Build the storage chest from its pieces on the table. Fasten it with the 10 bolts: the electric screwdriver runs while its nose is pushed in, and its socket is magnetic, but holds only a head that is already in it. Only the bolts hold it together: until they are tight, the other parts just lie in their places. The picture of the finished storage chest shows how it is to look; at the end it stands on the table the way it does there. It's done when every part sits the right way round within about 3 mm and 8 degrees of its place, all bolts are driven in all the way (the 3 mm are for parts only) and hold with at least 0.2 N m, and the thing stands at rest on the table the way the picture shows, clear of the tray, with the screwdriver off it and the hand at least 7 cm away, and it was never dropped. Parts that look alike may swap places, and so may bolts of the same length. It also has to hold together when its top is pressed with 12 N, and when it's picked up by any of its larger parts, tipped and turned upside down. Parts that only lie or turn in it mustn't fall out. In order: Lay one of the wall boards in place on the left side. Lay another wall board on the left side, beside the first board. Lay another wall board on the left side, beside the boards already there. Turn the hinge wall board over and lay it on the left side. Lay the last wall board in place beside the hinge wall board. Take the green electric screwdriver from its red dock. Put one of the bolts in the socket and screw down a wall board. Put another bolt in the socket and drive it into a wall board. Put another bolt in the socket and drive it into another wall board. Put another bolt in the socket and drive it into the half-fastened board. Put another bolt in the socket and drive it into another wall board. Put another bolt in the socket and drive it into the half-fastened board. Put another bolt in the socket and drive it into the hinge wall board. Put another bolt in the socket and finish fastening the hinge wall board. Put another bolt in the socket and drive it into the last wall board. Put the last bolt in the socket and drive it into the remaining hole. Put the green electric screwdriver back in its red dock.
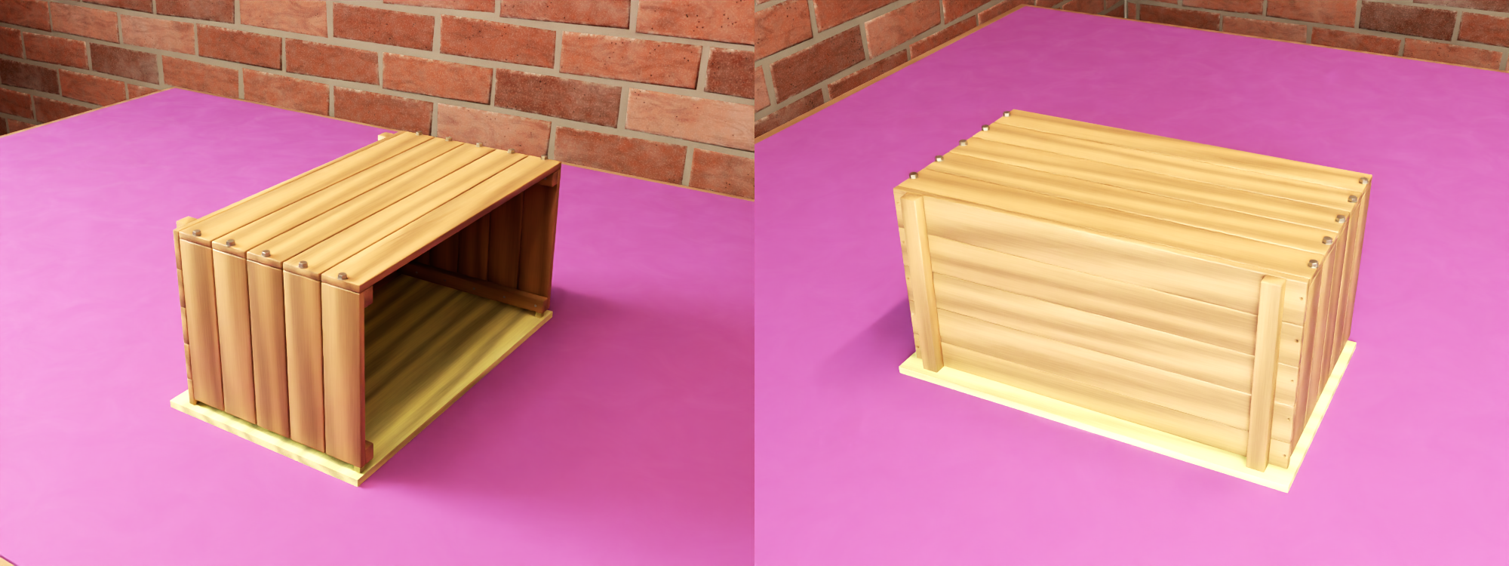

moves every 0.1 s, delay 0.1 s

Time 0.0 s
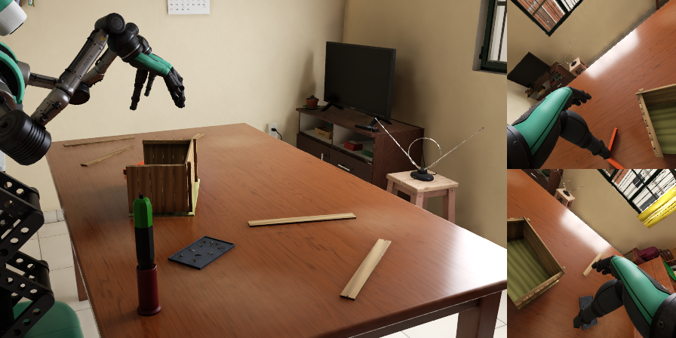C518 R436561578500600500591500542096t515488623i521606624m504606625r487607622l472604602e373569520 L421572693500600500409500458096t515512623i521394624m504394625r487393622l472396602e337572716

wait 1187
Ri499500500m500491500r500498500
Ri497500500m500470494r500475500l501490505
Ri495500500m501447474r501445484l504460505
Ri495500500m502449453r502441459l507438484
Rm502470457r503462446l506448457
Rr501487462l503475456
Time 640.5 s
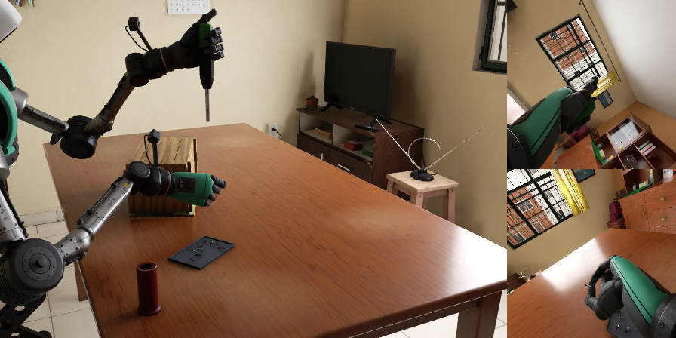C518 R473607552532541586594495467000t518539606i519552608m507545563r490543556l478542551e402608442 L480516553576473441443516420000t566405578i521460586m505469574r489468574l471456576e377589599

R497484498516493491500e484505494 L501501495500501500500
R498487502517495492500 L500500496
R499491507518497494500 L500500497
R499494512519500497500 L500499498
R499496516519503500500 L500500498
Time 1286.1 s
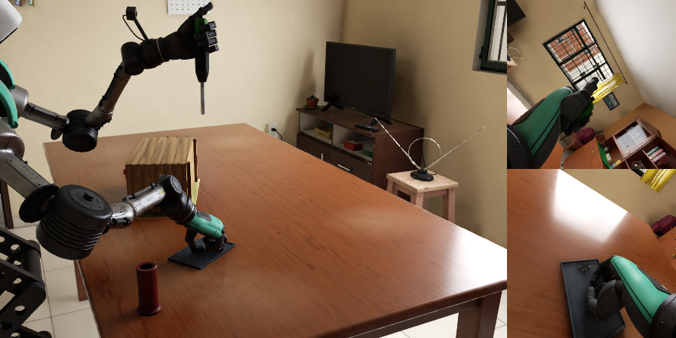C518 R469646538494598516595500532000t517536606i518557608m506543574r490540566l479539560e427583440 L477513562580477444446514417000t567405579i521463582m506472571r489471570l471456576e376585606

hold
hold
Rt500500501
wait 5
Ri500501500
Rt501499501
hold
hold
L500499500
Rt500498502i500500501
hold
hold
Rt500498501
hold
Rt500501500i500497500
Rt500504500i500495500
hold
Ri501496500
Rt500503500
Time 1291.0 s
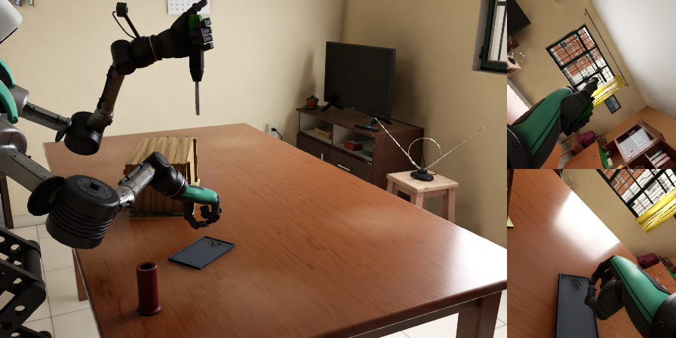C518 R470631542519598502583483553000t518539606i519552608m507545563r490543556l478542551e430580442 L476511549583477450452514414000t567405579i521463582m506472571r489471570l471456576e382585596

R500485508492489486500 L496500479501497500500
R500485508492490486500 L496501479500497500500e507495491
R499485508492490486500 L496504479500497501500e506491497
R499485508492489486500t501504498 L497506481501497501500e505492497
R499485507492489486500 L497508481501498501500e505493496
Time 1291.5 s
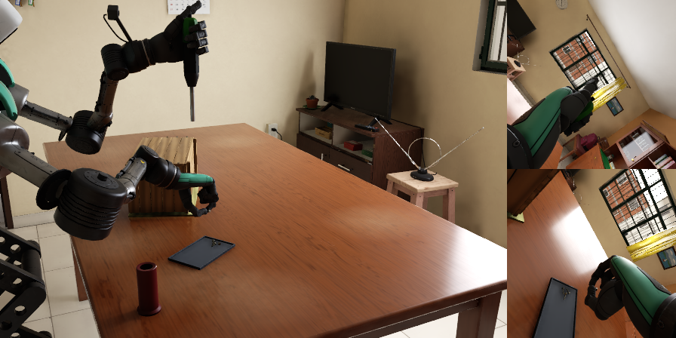C518 R471623546544590494566473570000t518539606i519552608m507545563r490543556l478542551e432578445 L474512538586477454456514411000t567405579i521463582m506472571r489471570l471456576e385583590

R500486507492489486500 L497510481500498501500e505492498
R500485507492490486500 L496511482500497501500e505489500
R500485507492490486500 L496511484501497500500e505488502
R500485506492489486500 L496514485501497501500e505489502
R501485506492489486500 L497514486500497501500e505489500
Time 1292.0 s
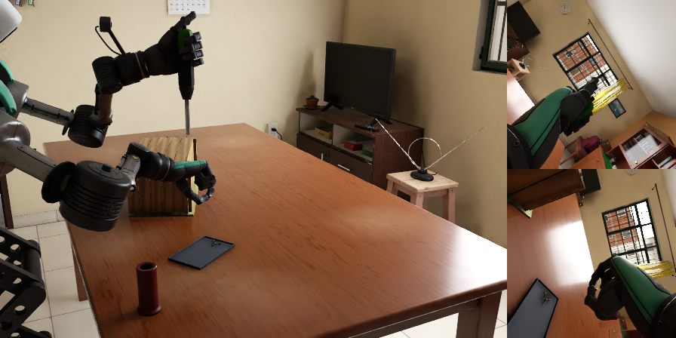C518 R472615549566575492543470585000t518539606i519552608m507545563r490543556l478542551e434575447 L472519529588477458461515409000t567405579i521463582m506472571r489471570l471456576e388578589

R501485506492489486500 L497514485500497501500e506488499
R499487507492489486500 L497514485e506487498
R499487507492489486500 L497514486501498501500e506488497
R499485507492490486500 L497513487501497501500e505487496
R499487506492490486500 L498515488e505487495
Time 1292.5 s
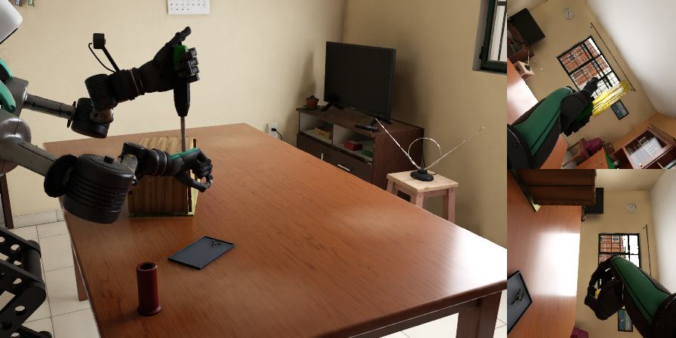C518 R473607553584555498518476595000t518539606i519552608m507545563r490543556l478542551e435572447 L471527522590477462465514407000t567405579i521463582m506472571r489471570l471456576e390573589

R499487505492489486500 L499514488500498501500e505487495
R500488505492489486500 L499513490500498501500e505489494
R501487506492489486500 L498510491e504492494
R501486507492489486500 L499507493501499501500e503493495
R501486506492490487500 L499507494501499501500e503494495
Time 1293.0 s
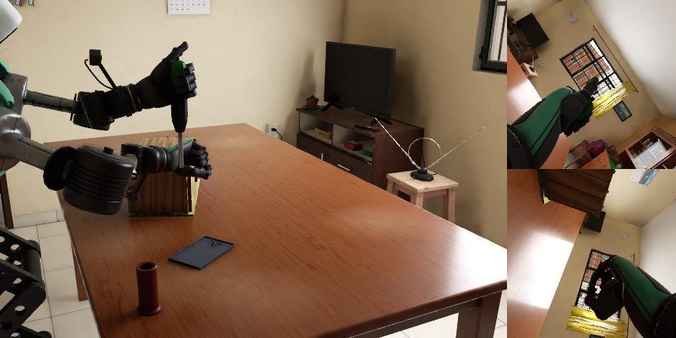C518 R474599556594532508495489599000t518539606i519552608m507545563r490543556l478542551e436568446 L470534517591477466468514406000t567405579i521463582m506472571r489471570l471456576e393567586

R501487505493491488500 L499505496
R500489504495492490500 L499503498500499501500
R500493503497495494500
hold
hold
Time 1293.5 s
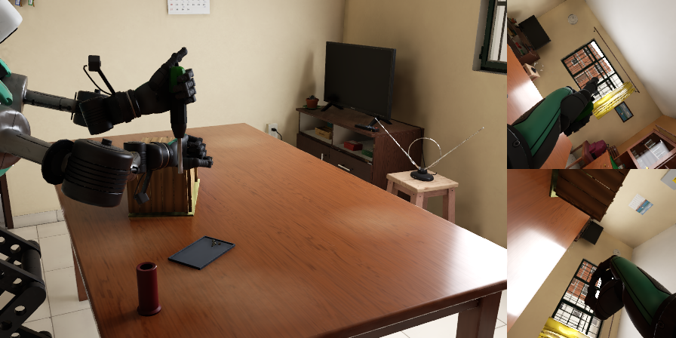C518 R474594559597518518481500598000t518539606i519552608m507545563r490543556l478542551e436564444 L470536515592478467470514406000t567405579i521463582m506472571r489471570l471456576e393566584

R499499500
hold
hold
R500499500
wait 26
Rt501504498
hold
hold
hold
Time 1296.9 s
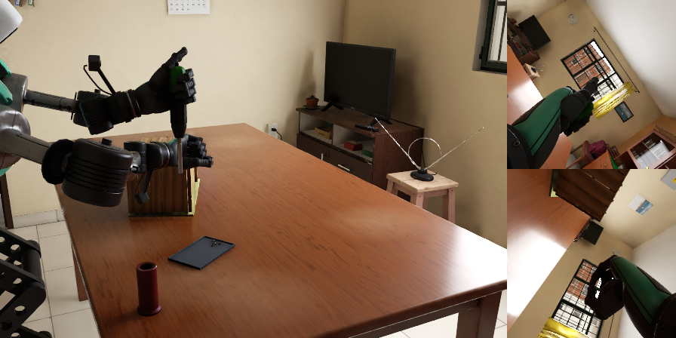C518 R474594559597518518481500598000t518539606i519552608m507545563r490543556l478542551e437564444 L470536515592478467469514406000t567405579i521463582m506472571r489471570l471456576e393566584

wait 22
L500498500
L500491501
L500482503499499502500e502489500
L500469505499499504500e505472502
L500458507498498505500e506455504
L501451510498498506500e504445505
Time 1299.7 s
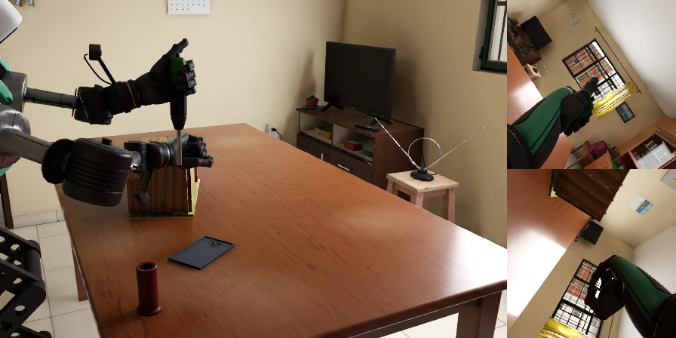C518 R474594559597518518481500598000t518539606i519552608m507545563r490543556l478542551e436564444 L471529517592479468470512405000t567405579i521463582m506472571r489471570l471456576e394561585

L503447512497498507500e499441505
L504447514497497508500e495441504
Re501498501 L504448516496496509500e491442502
L505454519495496512500e487447501
Re500497500 L505456523493495514500e483449500
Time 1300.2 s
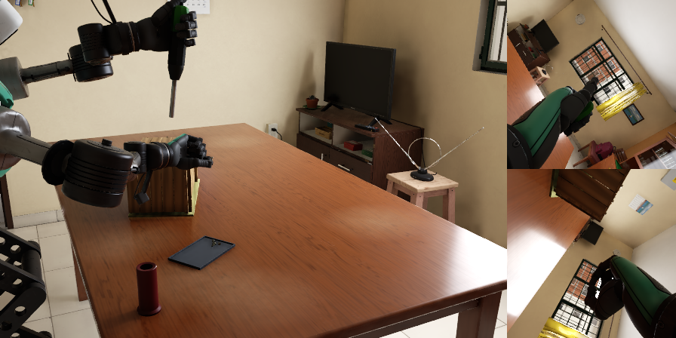C518 R474594559597518518481500598000t518539606i519552608m507545563r490543556l478542551e437564444 L473505523596488474474503404000t566405579i521463582m506472571r489471570l471456576e393533587

L506474528492496515500e485464505
L509495533492498515500
L511509533495504507500e493506529
L510529530499510500500
L507535524501514493500e496546546
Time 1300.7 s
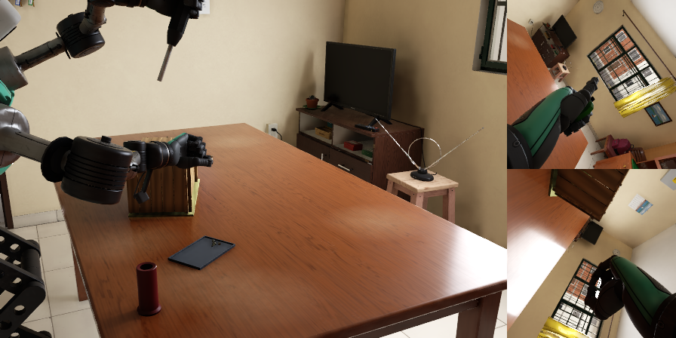C518 R474593559597518518481500598000t518539606i519552608m507545563r490543556l478542551e437563444 L477496537597505477477486404000t566405579i521463582m506472571r489471570l471456576e387520592

L505533518503515490500e496557540
L504533512503515489500e493561533
L503528509504515487500e488556527
L502531508504515488500e485558522
L502530509504515488500e482557517
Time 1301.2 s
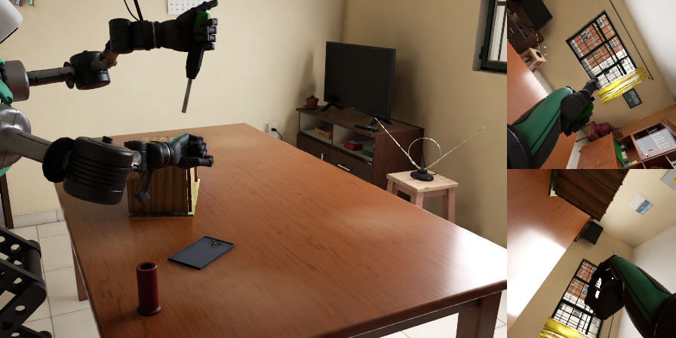C518 R474593559597518518481500598000t518539606i519552608m507545563r490543556l478542551e437563444 L480512546587490452452497412000t566405579i521463582m505472571r489471570l471456575e384547612

L502530508503514488500e480556510
L502532506503513488500e480554503
L501532503502510492500e483547497
L500530502502505496500
L499523500501502498500e491528492
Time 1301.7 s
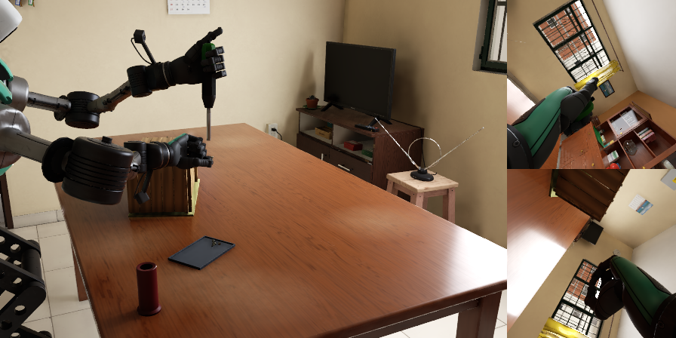C518 R474594559597518518481500598000t518539606i519552608m507545563r490543556l478542551e437563444 L481529549571478433434513426000t566405579i521463582m506472570r489471570l471456575e375575615

L500515500
Rt502504498 L500508499
hold
R499499500
hold
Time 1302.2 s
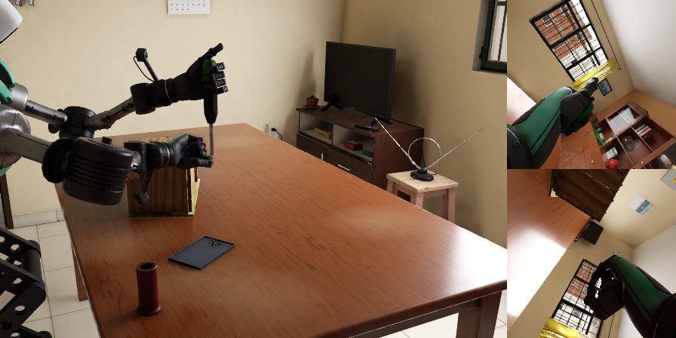C518 R474594559597518518481500598000t519539606i519552607m507545563r490543556l478542551e437563444 L481536549569476432433515427000t566405579i521463582m506472570r489471570l471456575e372583613

hold
hold
hold
Rt500504498
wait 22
Rt499504498
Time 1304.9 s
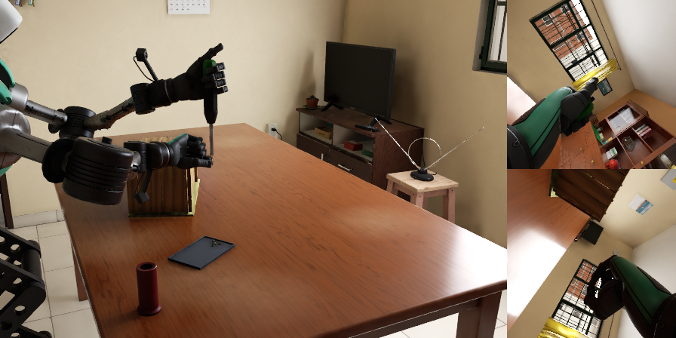C518 R474594559597518518481500598000t519539606i519552607m507545563r490543556l478542551e437563444 L481536549569476432433514427000t566405579i521463582m506472570r489471570l471456575e372583613

hold
hold
hold
hold
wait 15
L499499500501501500500
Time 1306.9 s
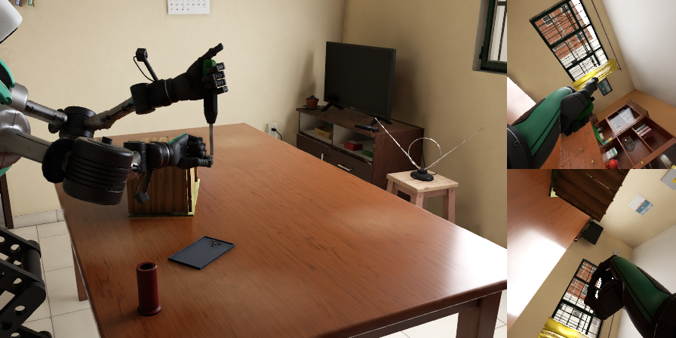C518 R474594559597518518481500598000t518539606i519552608m507545563r490543556l478542551e437563444 L481536549569476432433514427000t566405579i521463582m506472570r489471570l471456575e372583613

L498499500501506500500e496505501
L497500500500510501500
L496500499500514501500e493501506
L496499499501516500500
L496501499501514500500
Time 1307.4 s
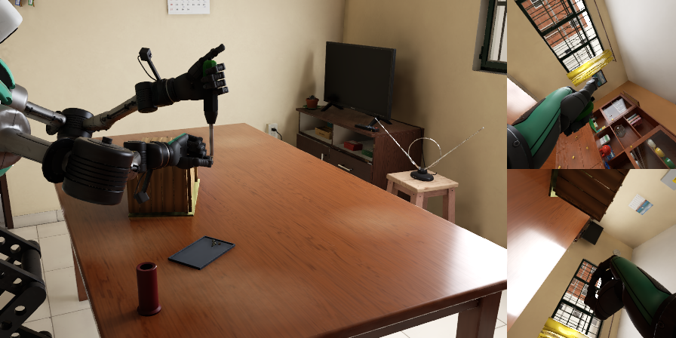C518 R474593559597518518481500598000t518539606i519552608m507545563r490543556l478542551e437563444 L480536548558476422423514438000t566405579i521463582m506472570r489471570l471456575e370585614

L496502499501510500500
hold
L499499499
hold
hold
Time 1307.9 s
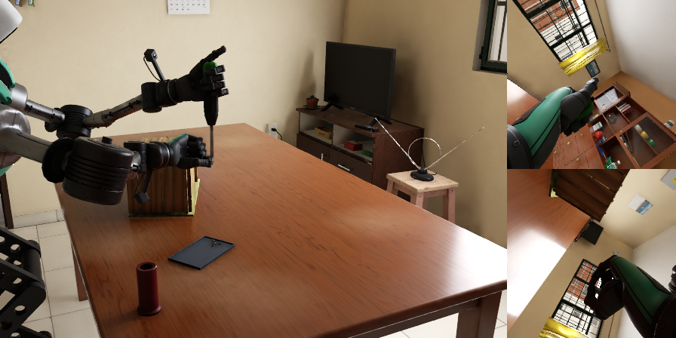C518 R474594559597518518481500598000t518539606i519552608m507545563r490543556l478542551e437563444 L478537547548476416416515448000t566405579i521463582m506472570r489471570l471456575e368583617

hold
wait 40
L498500500e499506497
L498501501
L500500501500497500500
L502498501500495500500
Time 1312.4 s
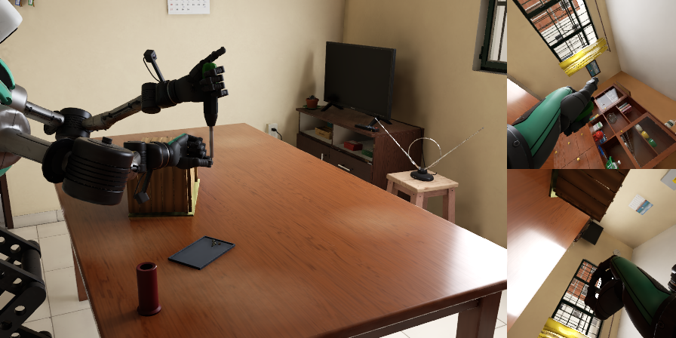C518 R474594559597518518481500598000t518539606i519552608m507545563r490543556l478542551e437563444 L478538548548477416416515448000t566405579i521463581m506472570r489471570l471456575e368585616

L501499500501494500500
Rt501504498 L500499500501495500500e500510490
L498500499501499500500
L497500498501504500500
L497500498501508500500
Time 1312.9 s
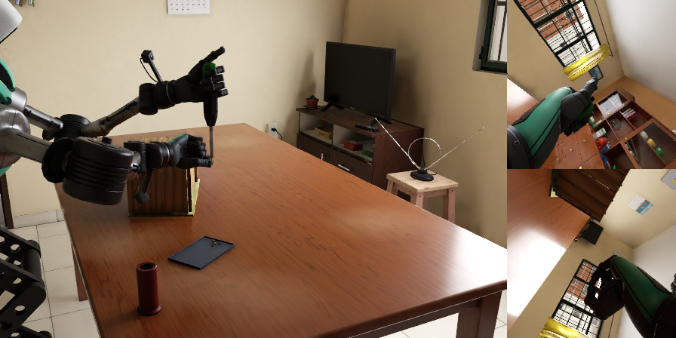C518 R474594559597518518481500598000t518539606i519552608m507545563r490543556l478542551e437563444 L478538548553477419419515443000t566405579i521463581m506472570r489471570l471457575e368589612

L498499499500510501500
L498499500500510501500
L498499500501507500500
L499499499501501500500
L499500499501496500500
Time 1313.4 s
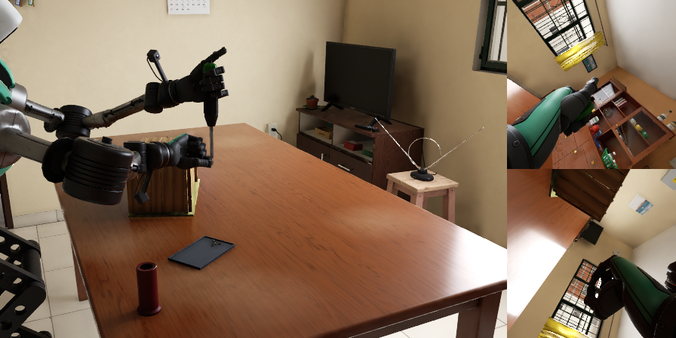C518 R474594559597518518481500598000t519540606i519552608m507545563r490543556l478542551e437563444 L477538547541477412412515455000t566405579i521463581m506472570r489471570l471457575e368583617

L499500499501494500500
L500500500500495500500
L500499500500497500500
L500499500
L500497500
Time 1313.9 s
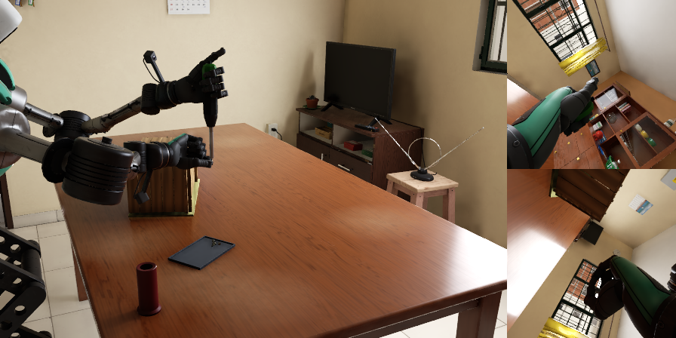C518 R474594559597518518481500598000t519539606i519552608m507545563r490543556l478542551e437563444 L478538547548477415416515448000t566405579i521463581m506472570r489471570l471456575e367587614

L501496500
Rt500504498 L500496500
hold
hold
hold
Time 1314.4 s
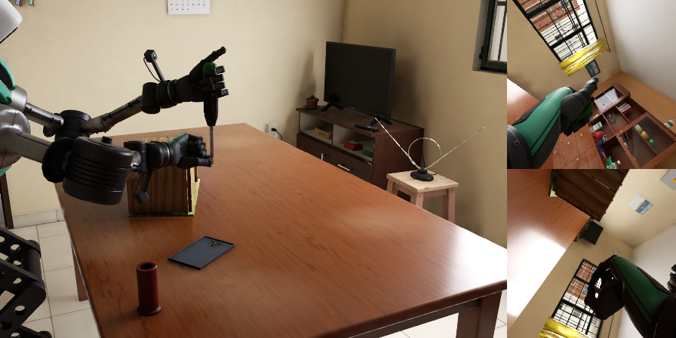C518 R474593559597518518481500598000t518540606i519552608m507545563r490543556l478542551e437563444 L478538548548476416416515448000t566405579i521463581m506472570r489471570l471457575e368587614

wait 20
Rt500502499i500498498
Rt501500500i500499500
Rt500499500i500501500
Rt500498500i500502500
Rt500497500i500503500
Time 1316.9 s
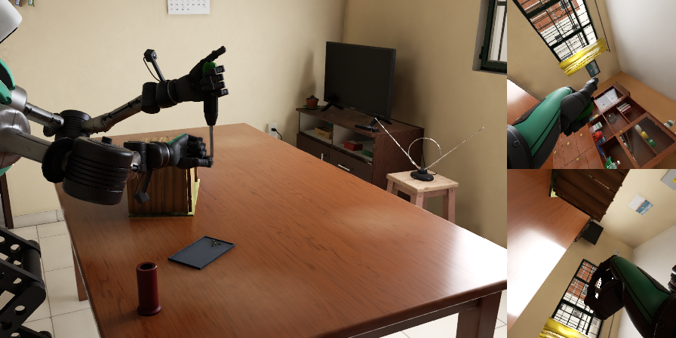C518 R474594559597518518481500598000t518539606i519553608m507545563r490543556l478542551e437563444 L478538548548476415416515448000t566405579i521463581m506472570r489471570l471457575e368587614

Ri500504500m500499503r500499502l500499502
Ri499503500m500498507r500499503l500499503
Rt499500500m500498507r500498507l501498506
R496500499m500499507r500500505l500499504
R491502499m500500505r500499503
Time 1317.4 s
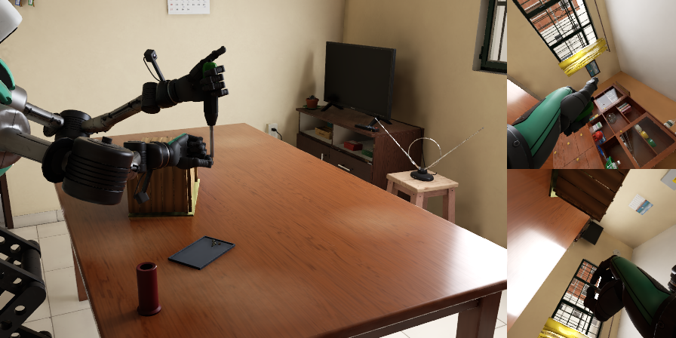C518 R474594559597518518481500598000t518536606i518557608m507543569r490541561l478540555e437563444 L478538548548476415416515448000t566405579i521463581m506472570r489471570l471457575e368587614

R484500498500502502500m500501503r500500502l500500502
R479494498501504507500m500501502r500500502
R477487497502506511500r500500502 L499495499
R479483497502507514500r500500502l501500502 L499489499
R481481498502508516500 L498480500
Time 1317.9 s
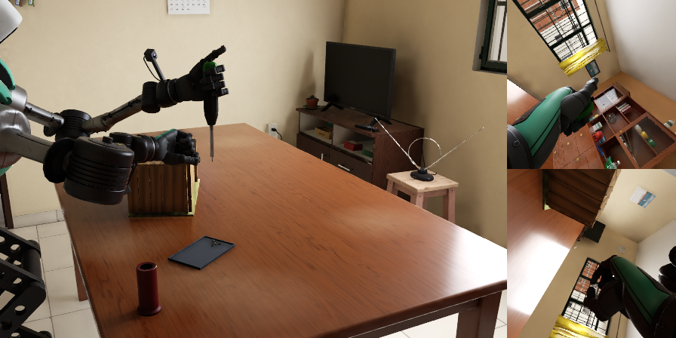C518 R465591558595528513488497599000t517537606i518557608m507544574r490541564l478540558e437563445 L478537548548476415416515448000t566405579i521463581m506472570r489471570l471457575e368586614

R482480498503509517500 L496470503
R482480498503509517500r500499501e506488511 L491463507501502501500
R482481498502508516500 L484462512501503501500
R482481499502508516500 L475468518501503500500
R482481500502509516500 L465478523501503500500
